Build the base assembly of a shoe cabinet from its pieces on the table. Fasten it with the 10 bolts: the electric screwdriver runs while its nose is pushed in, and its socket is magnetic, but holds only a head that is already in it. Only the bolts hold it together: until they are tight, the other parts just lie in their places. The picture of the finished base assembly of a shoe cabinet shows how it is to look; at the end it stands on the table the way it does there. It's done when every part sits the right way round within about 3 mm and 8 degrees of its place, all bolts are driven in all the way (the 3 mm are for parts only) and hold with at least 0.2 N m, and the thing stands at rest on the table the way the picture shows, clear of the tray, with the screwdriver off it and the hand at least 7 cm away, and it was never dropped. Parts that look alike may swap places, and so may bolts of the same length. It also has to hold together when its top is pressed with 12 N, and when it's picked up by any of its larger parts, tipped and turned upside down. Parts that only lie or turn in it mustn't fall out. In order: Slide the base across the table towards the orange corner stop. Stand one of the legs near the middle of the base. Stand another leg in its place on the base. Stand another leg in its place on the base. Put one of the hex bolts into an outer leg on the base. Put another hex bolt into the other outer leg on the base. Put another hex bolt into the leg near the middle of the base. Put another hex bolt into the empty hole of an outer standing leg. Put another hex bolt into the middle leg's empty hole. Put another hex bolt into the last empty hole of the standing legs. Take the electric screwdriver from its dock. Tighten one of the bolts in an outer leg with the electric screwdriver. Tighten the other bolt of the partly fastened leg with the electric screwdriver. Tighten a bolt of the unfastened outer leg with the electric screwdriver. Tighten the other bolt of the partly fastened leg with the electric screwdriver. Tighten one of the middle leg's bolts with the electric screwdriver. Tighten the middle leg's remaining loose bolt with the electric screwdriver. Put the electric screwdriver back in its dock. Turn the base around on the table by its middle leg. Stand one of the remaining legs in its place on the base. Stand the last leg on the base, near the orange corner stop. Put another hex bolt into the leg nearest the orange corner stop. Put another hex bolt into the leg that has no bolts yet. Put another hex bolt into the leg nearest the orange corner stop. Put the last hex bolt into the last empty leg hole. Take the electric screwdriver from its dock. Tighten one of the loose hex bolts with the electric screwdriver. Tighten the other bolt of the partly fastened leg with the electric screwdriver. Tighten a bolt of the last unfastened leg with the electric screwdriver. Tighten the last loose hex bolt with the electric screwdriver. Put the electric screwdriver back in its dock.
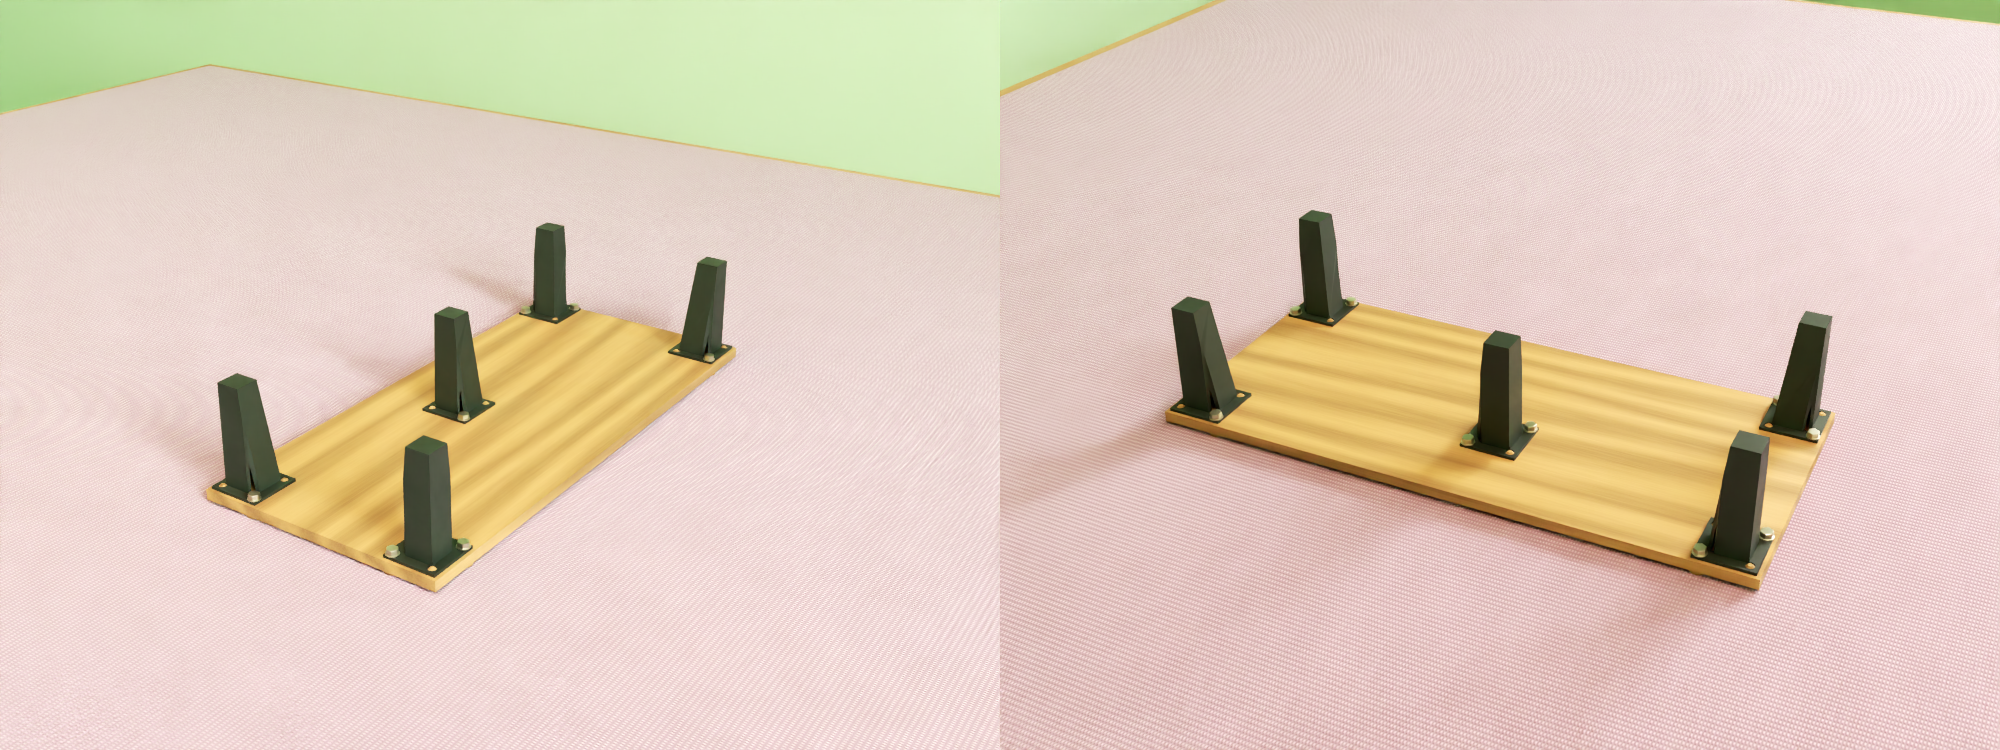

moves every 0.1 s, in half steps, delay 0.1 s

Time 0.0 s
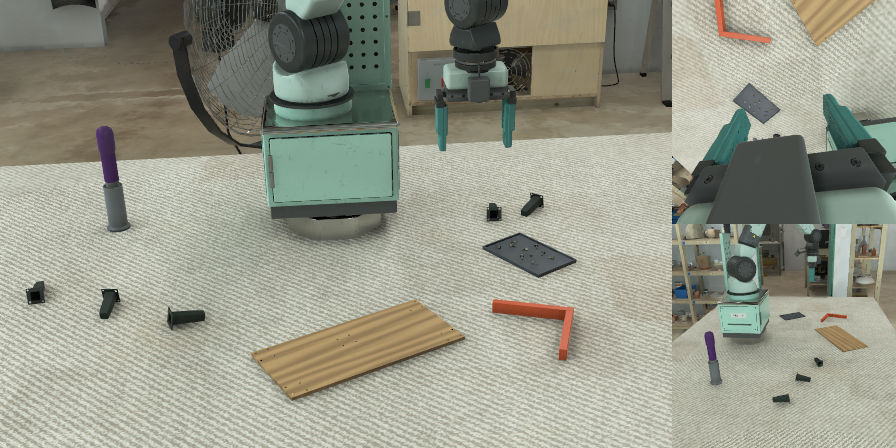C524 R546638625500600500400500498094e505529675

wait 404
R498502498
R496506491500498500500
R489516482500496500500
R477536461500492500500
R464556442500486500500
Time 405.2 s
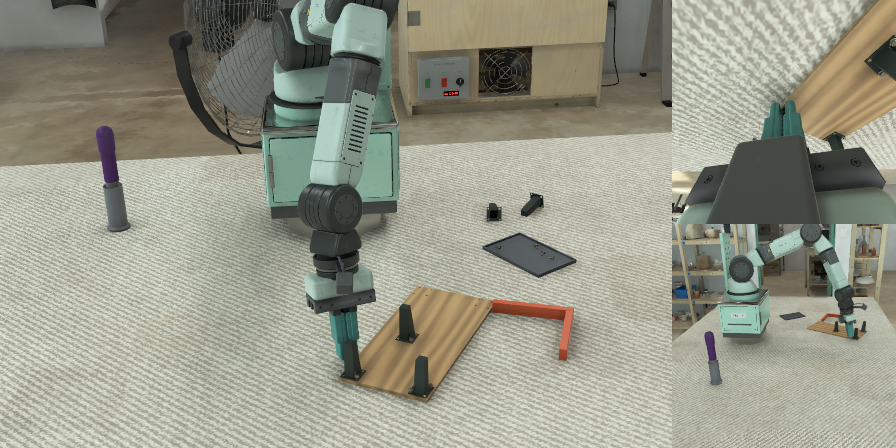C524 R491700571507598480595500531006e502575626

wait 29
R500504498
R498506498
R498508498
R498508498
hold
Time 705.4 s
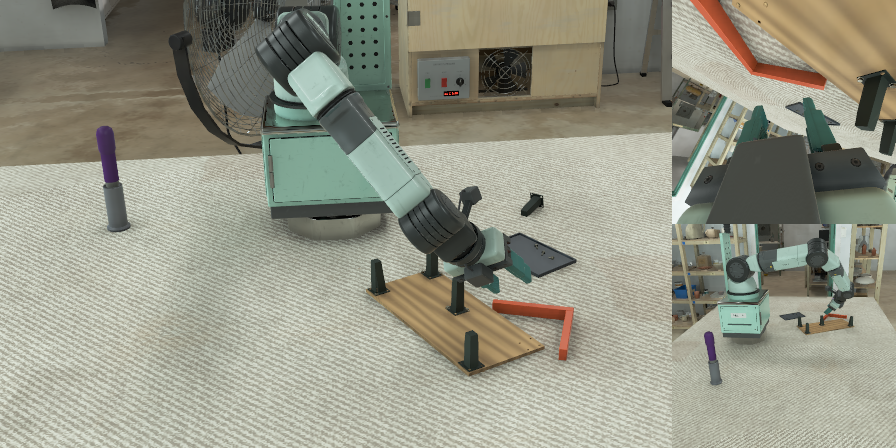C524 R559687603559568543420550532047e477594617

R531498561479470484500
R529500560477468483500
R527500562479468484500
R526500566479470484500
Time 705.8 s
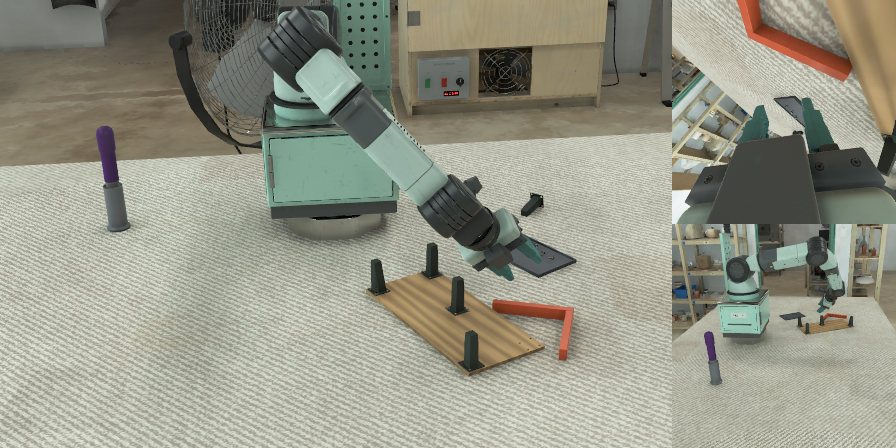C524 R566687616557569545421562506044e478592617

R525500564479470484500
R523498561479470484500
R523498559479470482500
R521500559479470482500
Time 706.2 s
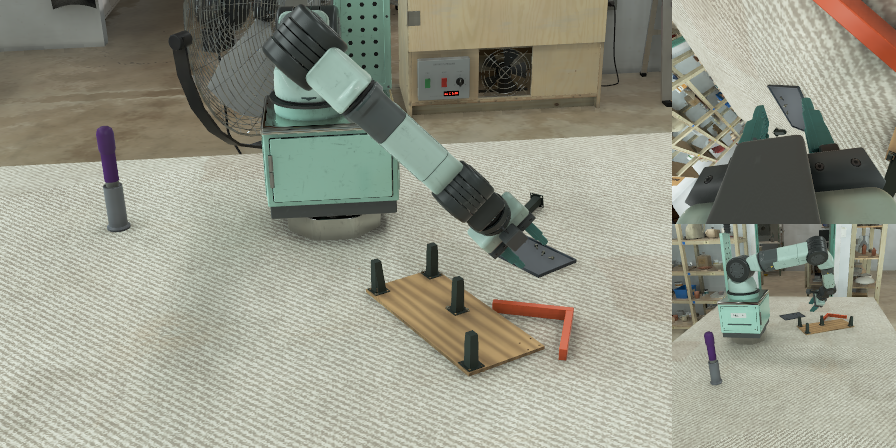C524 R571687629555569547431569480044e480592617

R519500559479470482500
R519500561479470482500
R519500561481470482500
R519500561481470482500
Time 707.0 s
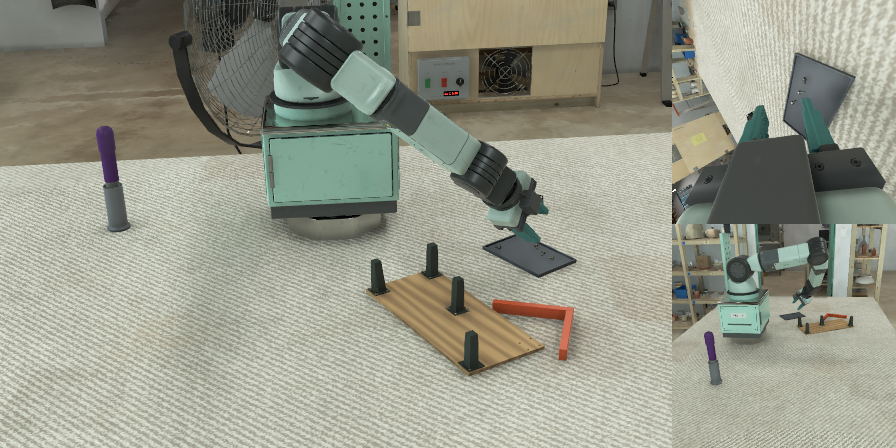C524 R578687653552569550468570436044e486593617

R512500557481470480500
R510500555481470480500
R510500555481470480500
R510498555481470480500
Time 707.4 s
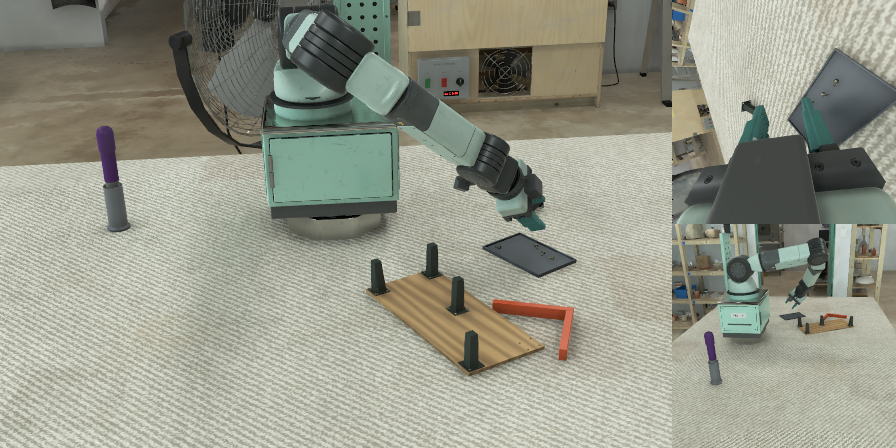C524 R581687665552569551493563423044e491594617

R510498555481470480500
R510498555484470479500
R508500554484470479500
R506500554484470479500
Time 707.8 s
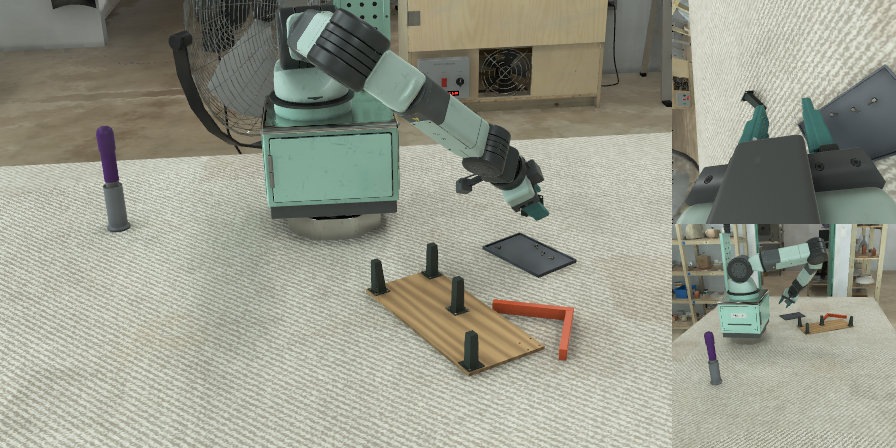C524 R583687676550568553518552416044e497594618

R506500552482470478500
R505500550484470479500
R505500552484470479500
R505500552484472477500
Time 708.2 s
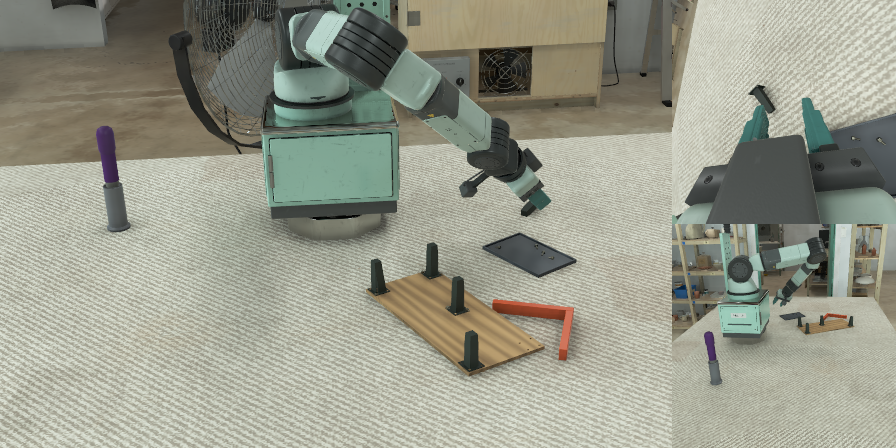C524 R584687687549567556543537418044e504595620

R505500552484472477500
R504500554484470477500
R502498553484470477500
R503502551486472479500
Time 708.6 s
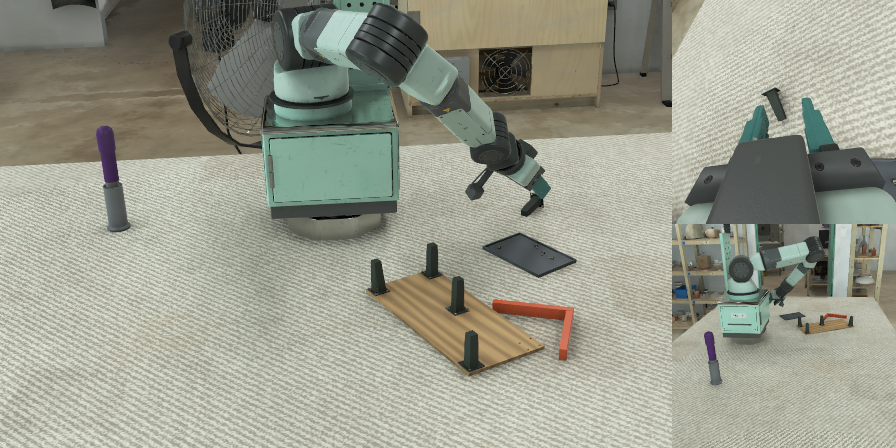C524 R585687698548566558564519426044e512594623

R503508547488474479500
R503520537491480484500
R502534521496490491500
R502534509
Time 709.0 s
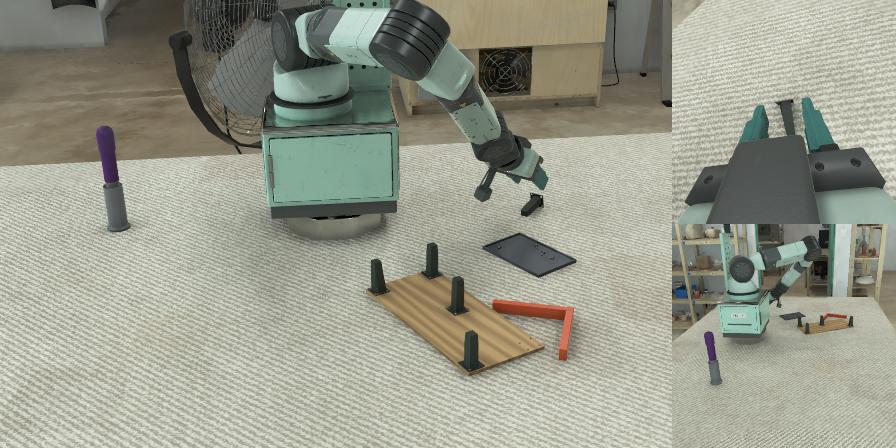C524 R586689707546564561578502438044e521594627

R501528504
R502514500498500500500
hold
hold
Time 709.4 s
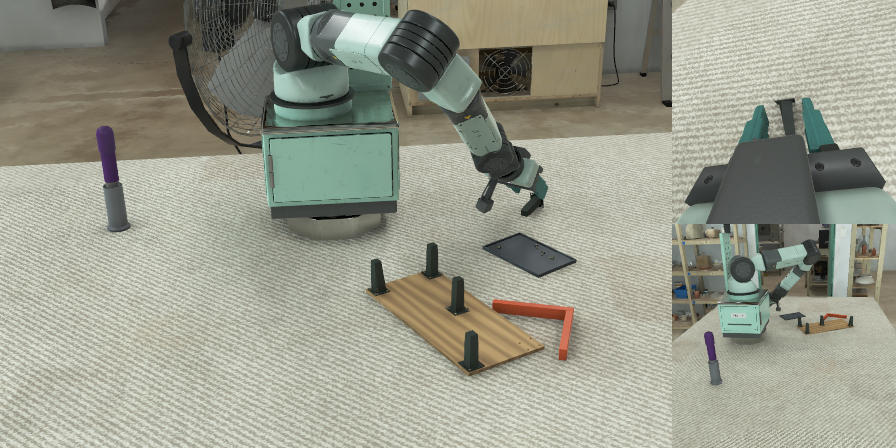C524 R586694708547564561579500439044e524598628

hold
hold
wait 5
R500504500
R502518500
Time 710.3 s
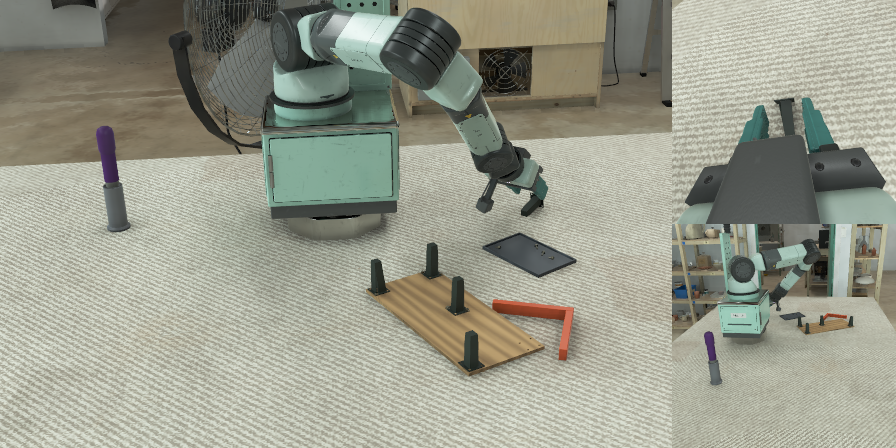C524 R586694708547564561579500439044e524598628

R502532500500498500490
R500534500
R500528498500500500486
R500520500
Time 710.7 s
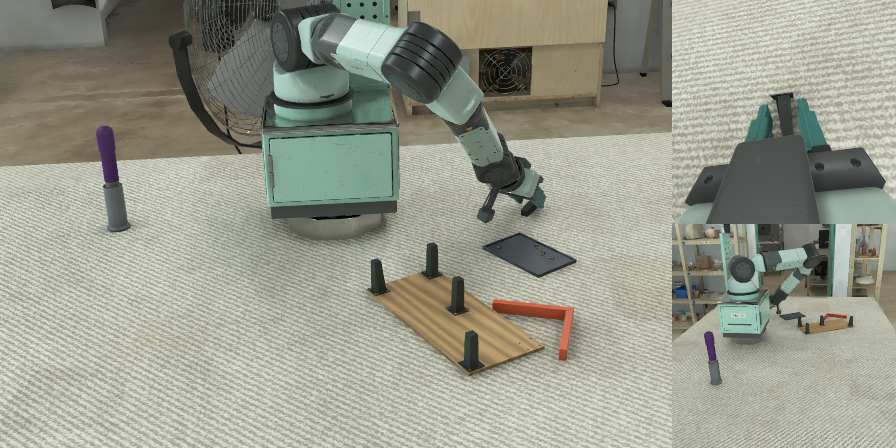C524 R586700708546564561580500440030e525603628

R500512500
hold
hold
R500500500500500500470
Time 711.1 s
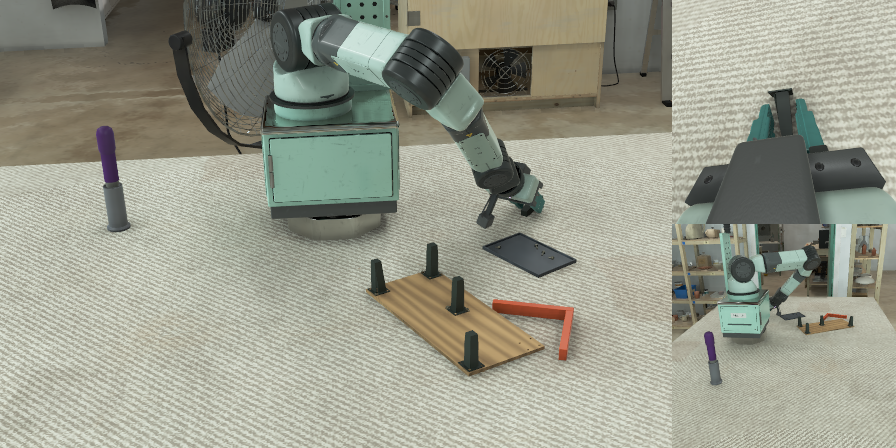C524 R587702708546564561580500439030e525605628

hold
hold
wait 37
R500494500
R498482500
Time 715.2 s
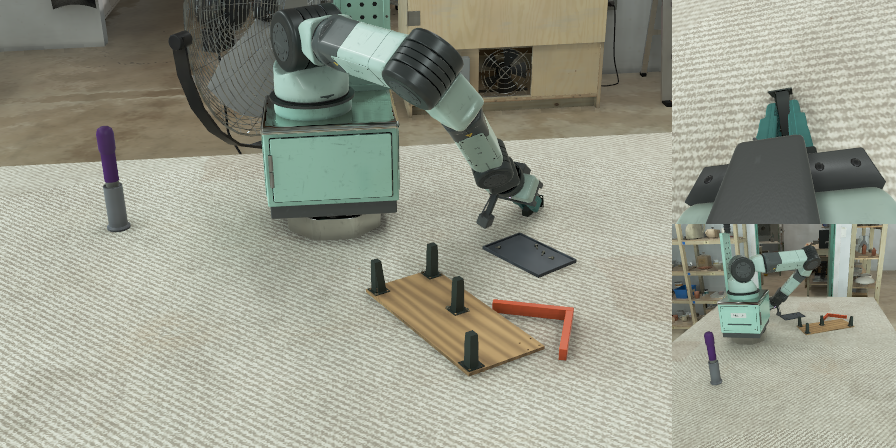C524 R587702708546564561580500439015e525606628

R499458496500500502500
R498434489497500504500
R498428469490502510500
R498438447484504519500
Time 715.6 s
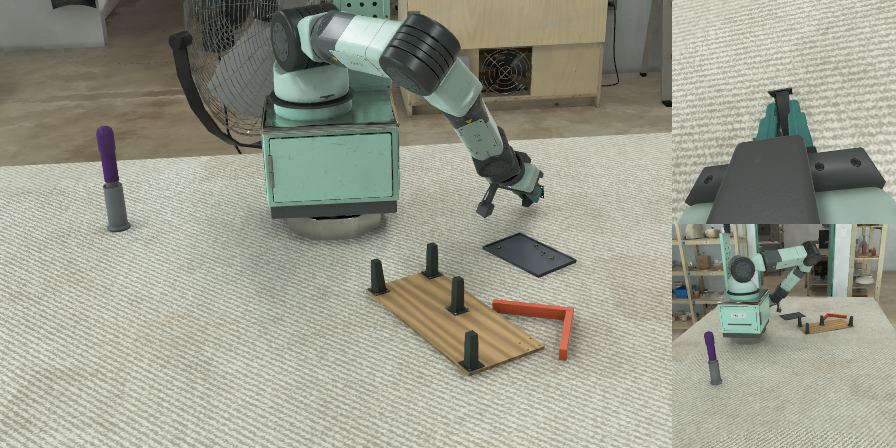C524 R586694707546565560579501439015e524597628

R499460429479506527500
R499484420476506528500
R497500416474506528500
R496506416474506530500
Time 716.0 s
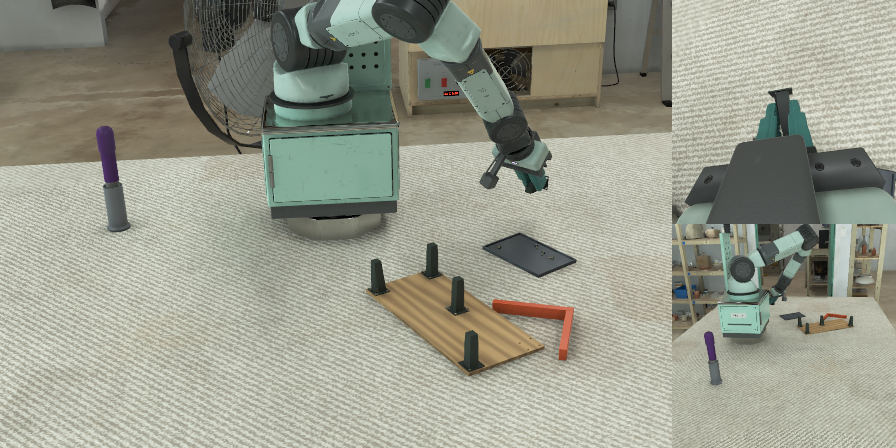C524 R586686694536580549577505436015e522578633

R494506413474506530500
R494504411474506530500
R494504411474506528500e516480523
R493502409474508530500
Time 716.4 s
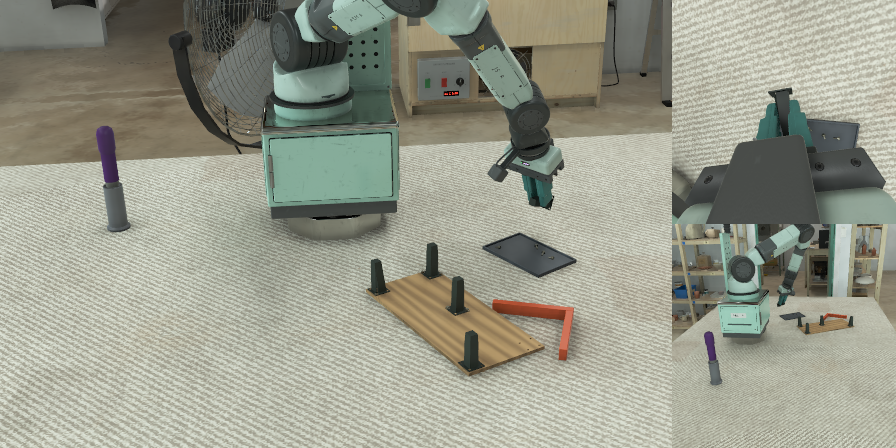C524 R584687677520592533573509432015e524570638

R491502407474508530500
R491502407474506530500
R491502409474506530500
R491500407474506530500
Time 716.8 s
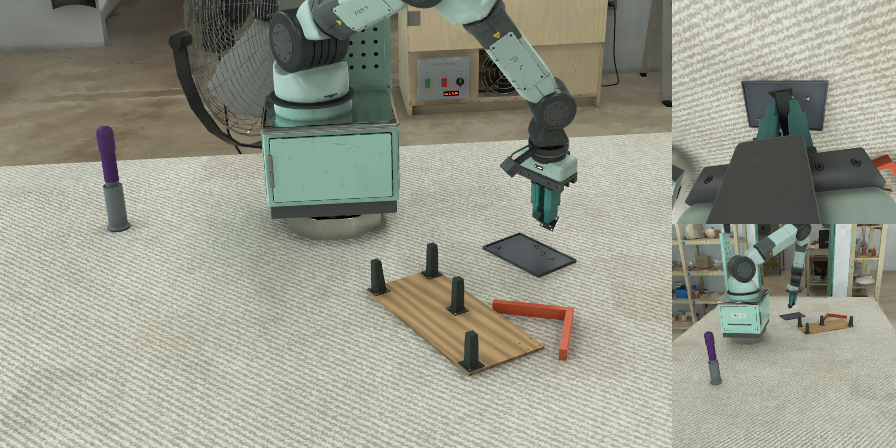C524 R583687658501599515567511427015e528568642

R490498402472506529500
R486500402474506530500
R484502403474506530500
R482502401474506530500
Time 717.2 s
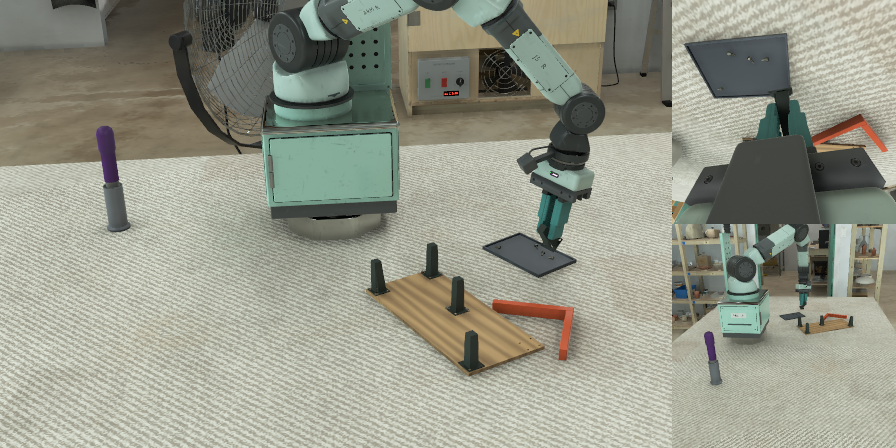C524 R581687639481598498562511422015e535571646

R484500403474506528500
R482498403474506528500
R481496397474506530500
R479496394474506530500
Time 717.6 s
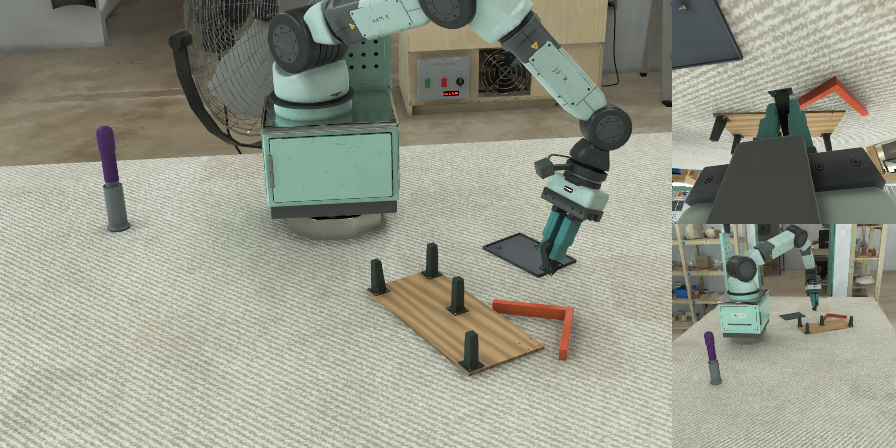C524 R577687618461590483556509417015e542580648

R476494392472506529500
R472494391472506529500
R471502397474506528500
R473514407479504525500
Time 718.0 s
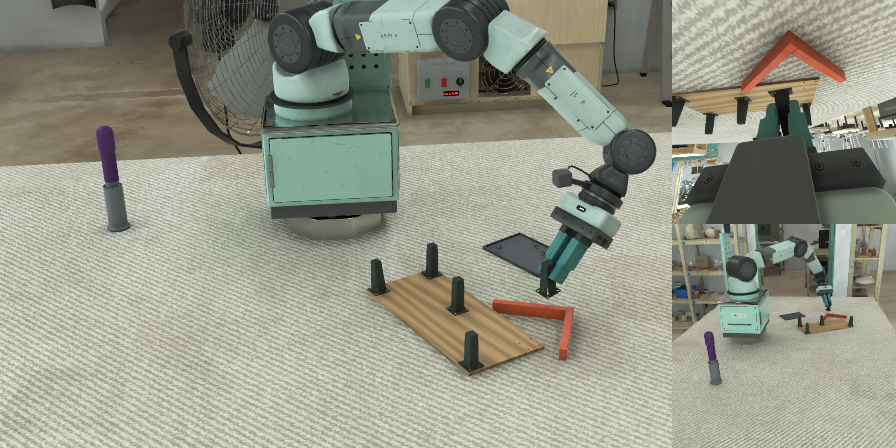C524 R572685597442576470550504414015e547595648

R477528437485502515500
R478540463492500509500
R486538485497500504500
R493526495
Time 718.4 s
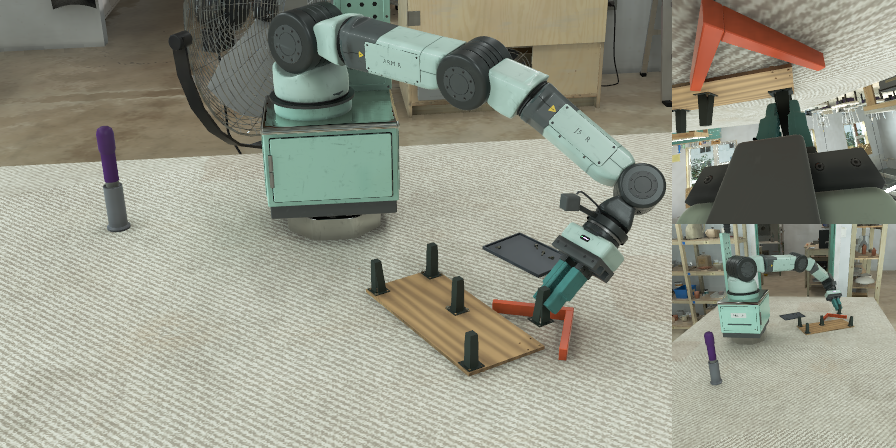C524 R567690583433565464548501412015e548615648

R498512500
hold
hold
hold
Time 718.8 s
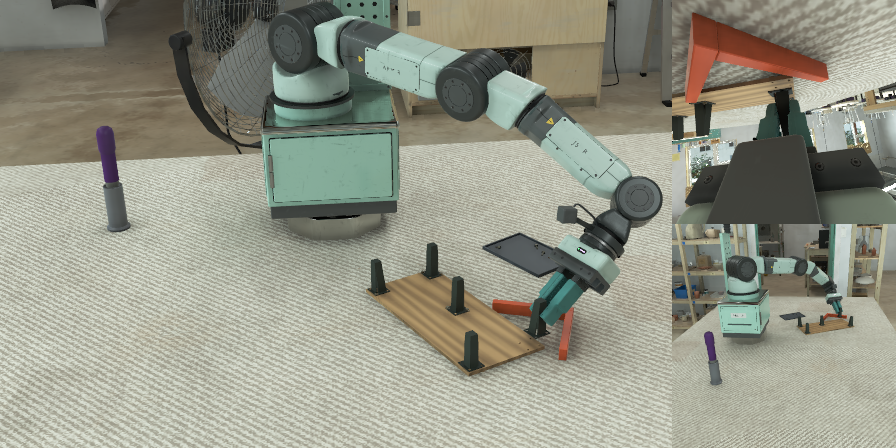C524 R566694582432564464548501412015e548619648

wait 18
R498502498
R494506497498500502500
R491508496
R491508496
R493506495
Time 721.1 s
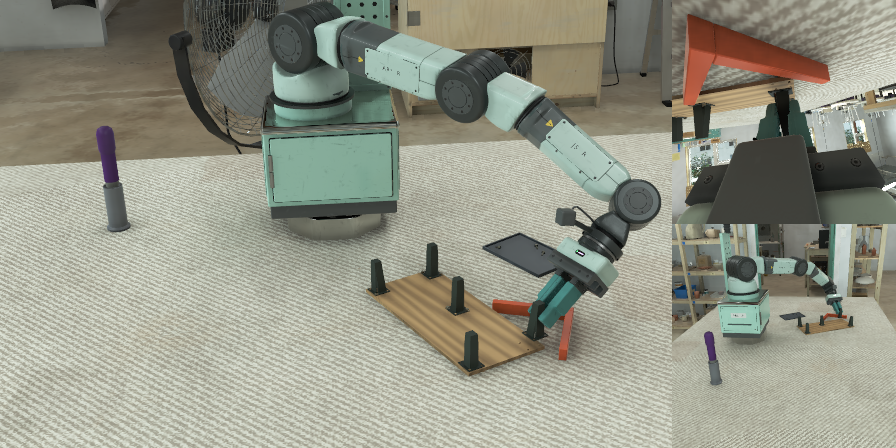C524 R565695582432564464548501412015e548619647

R493508495
R493508495500500502500
R491508494
R494508497
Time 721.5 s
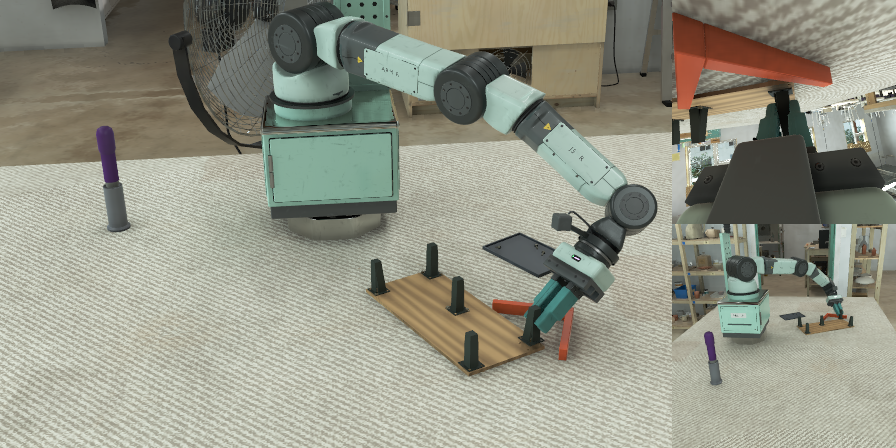C524 R564696581432563464548501412015e547620647

R496508497
R500508500
R500508502
hold
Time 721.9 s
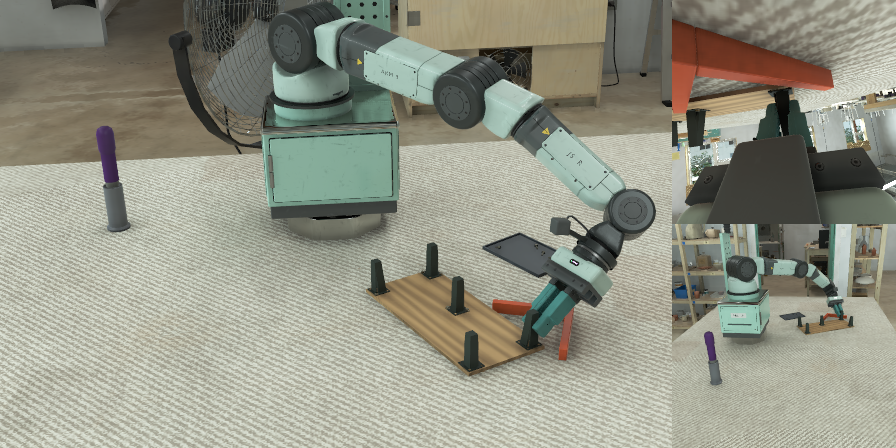C524 R563697580431563464548501412015e547622647

R498506502
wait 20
R498506502500502500527
hold
hold
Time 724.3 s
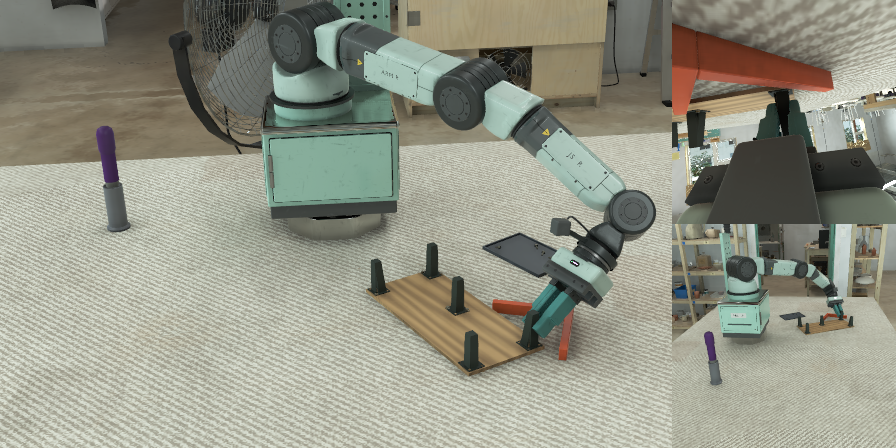C524 R563698580431563463548501412015e547623647

hold
hold
hold
hold
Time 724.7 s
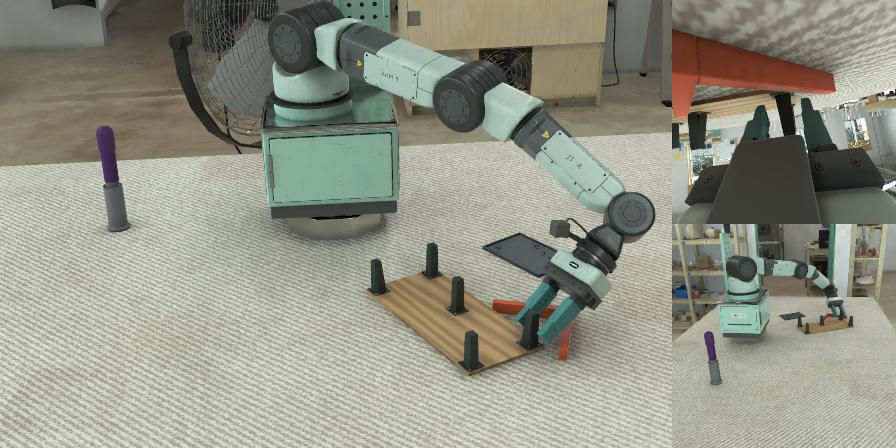C524 R563698581431563464547501412042e547624647

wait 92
R500498500
R506490503
R511478506
R522458512502498500500
R527444519504498499500
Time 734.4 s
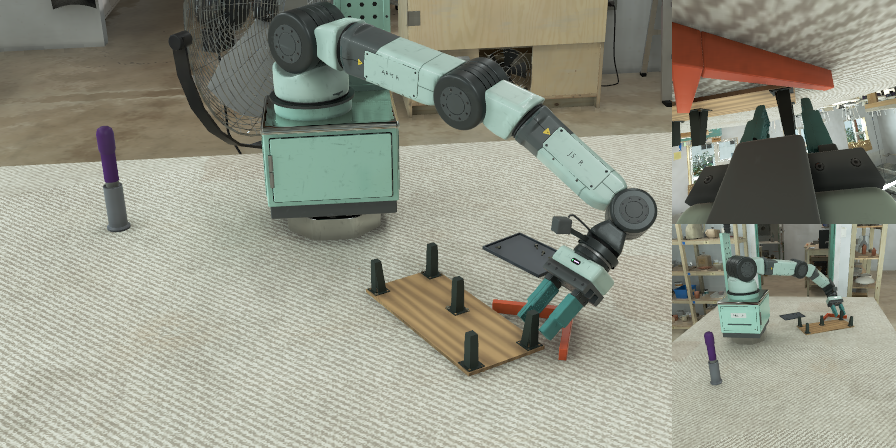C524 R564696581431563464547501412042e547622647

R521454530511494498500
R510472543519488497500
R503490551527482499500e490420490
R498498553531480498500
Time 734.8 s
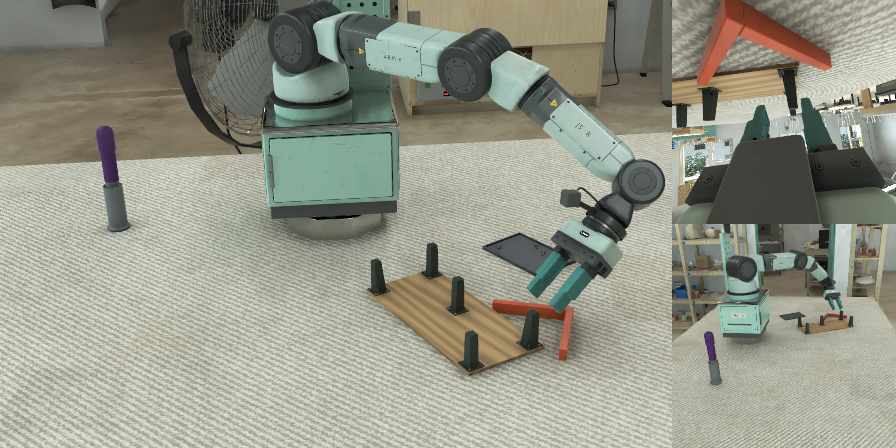C524 R568688587434566465551506415042e549608648

R496504554533478496500
R496506556533478496469
R496506556531476496500
R496504556531476496500
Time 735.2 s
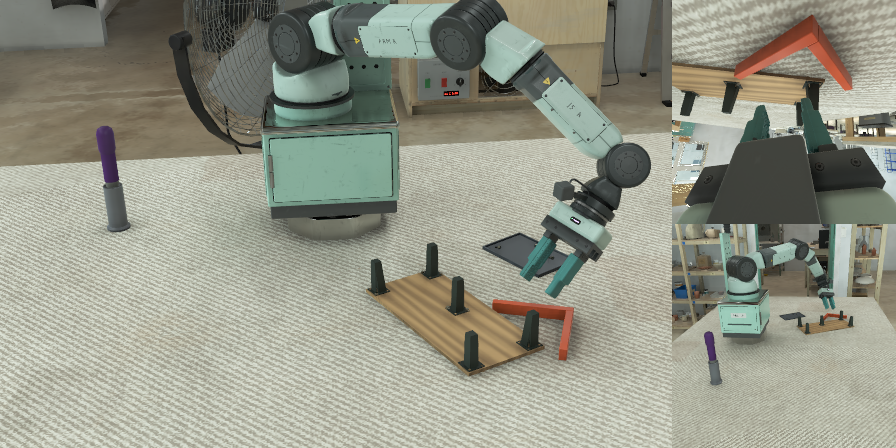C524 R567688598440575471564523427037e545595646

R496502554529476495500
R496502554529476495500
R498502555529474495500
R496500554532474494500
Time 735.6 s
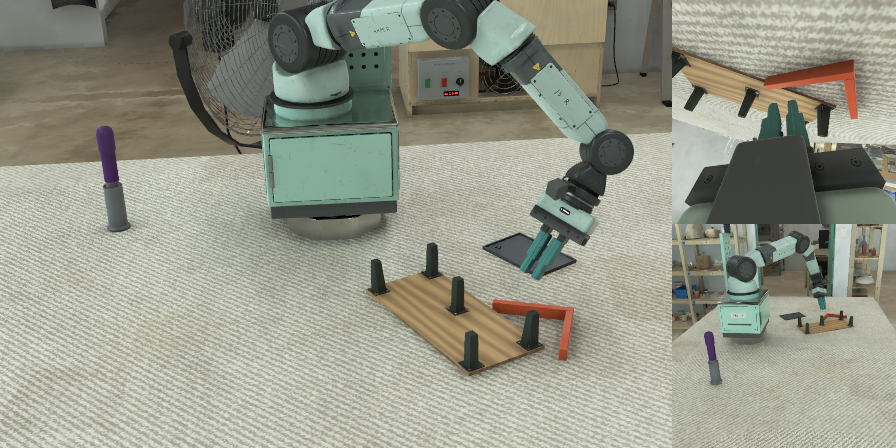C524 R566689609447582477576534445011e541586645

R496500552530474493500
R494500552529474495500
R496502554527474495500
R496500552528472493500
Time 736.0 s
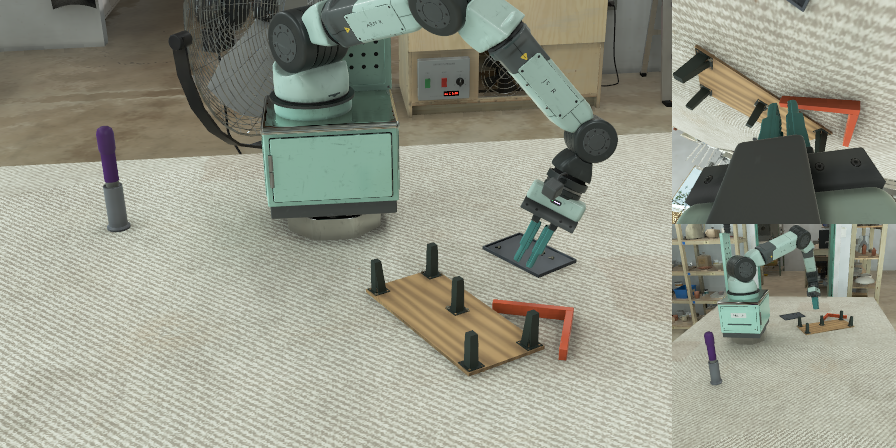C524 R566689620454588486586540469011e536580643

R496500554528472493500
R494502552525472495500
R496502552526472493500
R498500553526470493500
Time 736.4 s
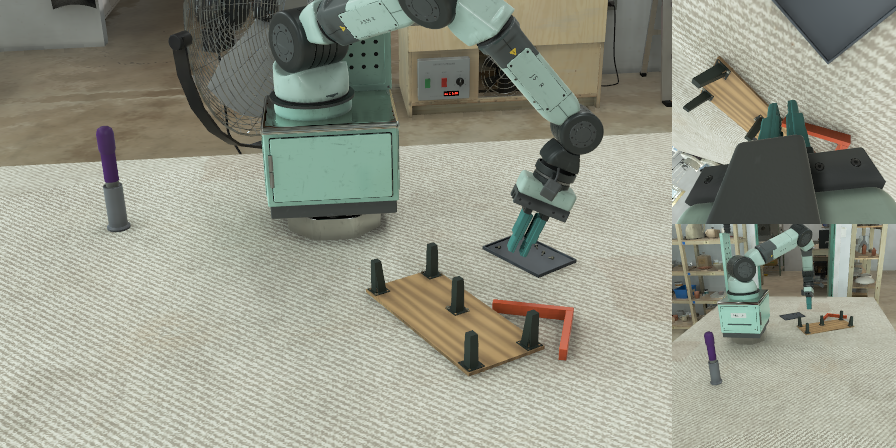C524 R565689631460592494592539494011e532576641

R496502552526470493500
R494502552524472492500
R495502548524472492500
R495500548526470493500
